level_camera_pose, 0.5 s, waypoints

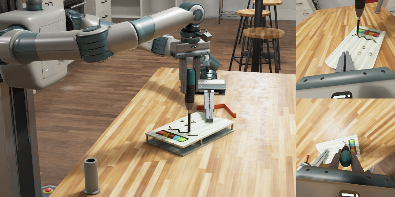R 136 511 1617, 0 100 0, -90 0 -43, 35. L 224 665 1738, -6 61 -79, -100 0 7, 4. Base. Camera 720, 0 32 95, 100 1 0
R534628654500600500410500457035 L556666685494561421400500507004 B500500500

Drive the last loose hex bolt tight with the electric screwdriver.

R534627653500600500409500457000 L556667685494561421400500507007
